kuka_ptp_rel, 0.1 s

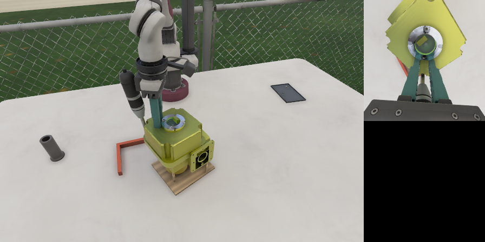R joints 12 33 79 -26 81 76, 444 -107 207, -1 -3 -100, 93 -36 0, 18. Camera 866 -125 561, -74 15 -65, 22 97 -4

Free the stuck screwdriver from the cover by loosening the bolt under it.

; hold
